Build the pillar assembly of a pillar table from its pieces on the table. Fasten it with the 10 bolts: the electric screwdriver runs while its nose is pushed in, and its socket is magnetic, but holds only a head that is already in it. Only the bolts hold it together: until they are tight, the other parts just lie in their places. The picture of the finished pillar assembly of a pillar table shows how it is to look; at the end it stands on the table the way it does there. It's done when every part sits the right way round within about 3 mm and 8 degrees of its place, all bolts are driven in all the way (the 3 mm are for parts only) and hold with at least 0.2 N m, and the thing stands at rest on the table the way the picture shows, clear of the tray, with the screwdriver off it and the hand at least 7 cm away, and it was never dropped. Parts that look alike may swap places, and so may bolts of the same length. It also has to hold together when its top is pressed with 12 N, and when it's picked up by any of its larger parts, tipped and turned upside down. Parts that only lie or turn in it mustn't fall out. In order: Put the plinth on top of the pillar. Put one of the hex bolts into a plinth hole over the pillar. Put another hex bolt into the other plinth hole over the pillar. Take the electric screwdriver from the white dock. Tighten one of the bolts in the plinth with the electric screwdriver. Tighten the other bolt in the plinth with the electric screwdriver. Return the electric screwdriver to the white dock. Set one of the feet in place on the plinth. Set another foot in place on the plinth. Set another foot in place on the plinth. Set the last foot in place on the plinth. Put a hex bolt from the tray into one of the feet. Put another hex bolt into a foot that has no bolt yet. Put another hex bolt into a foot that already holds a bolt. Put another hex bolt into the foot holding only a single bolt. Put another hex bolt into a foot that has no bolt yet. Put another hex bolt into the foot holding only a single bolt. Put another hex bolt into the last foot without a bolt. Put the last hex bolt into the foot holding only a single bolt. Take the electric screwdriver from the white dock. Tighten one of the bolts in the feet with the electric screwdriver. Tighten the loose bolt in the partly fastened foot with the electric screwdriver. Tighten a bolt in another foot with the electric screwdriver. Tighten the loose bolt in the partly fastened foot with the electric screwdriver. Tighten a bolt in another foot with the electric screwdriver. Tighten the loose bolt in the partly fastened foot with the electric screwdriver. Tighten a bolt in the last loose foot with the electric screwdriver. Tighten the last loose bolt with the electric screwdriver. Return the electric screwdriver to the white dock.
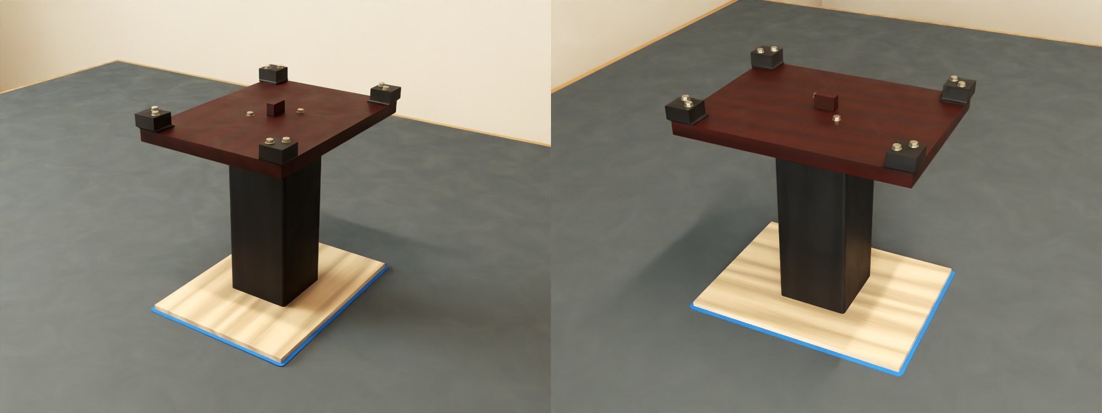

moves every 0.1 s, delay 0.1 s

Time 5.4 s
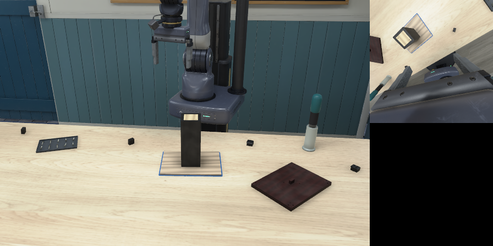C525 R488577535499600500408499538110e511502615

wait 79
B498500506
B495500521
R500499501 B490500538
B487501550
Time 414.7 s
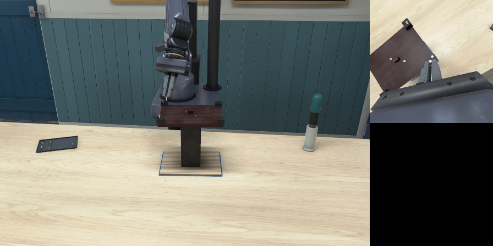C525 R483603528480588457408498539006e488502621

hold
hold
hold
hold
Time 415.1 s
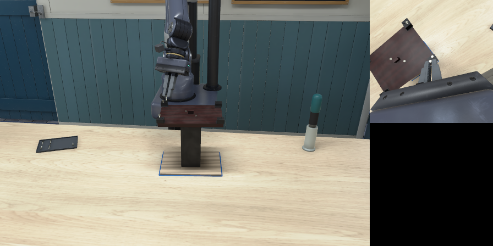C525 R483603528480588457408498539006e488502621

hold
hold
hold
hold
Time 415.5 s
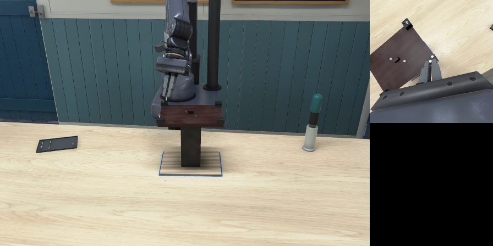C525 R483603528480588457408498539006e488502621

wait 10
R500499500
hold
hold
R499500501
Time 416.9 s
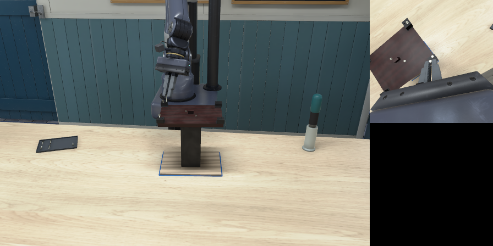C525 R483603528480588457408498539006e488502621

R498500501
hold
R499500500
hold
R499501500
hold
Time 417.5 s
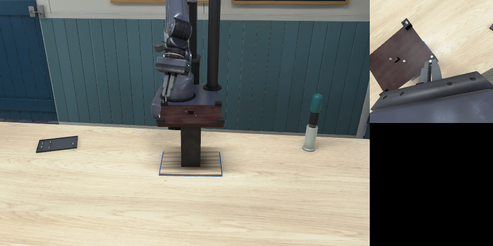C525 R482603528480588457408498539006e488502621

hold
hold
R500500500
hold
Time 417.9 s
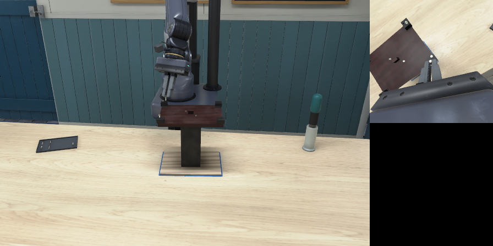C525 R482603528480588457408498539006e488502621

R500501500
hold
R499503501
R499504501
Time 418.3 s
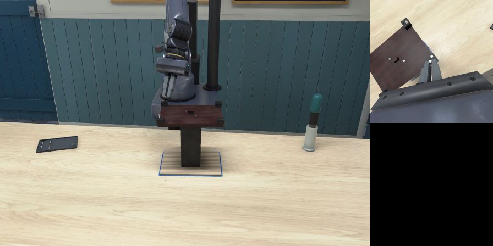C525 R482604528480588457408498539006e488502621

R499504501
R500504500
R500503500
hold
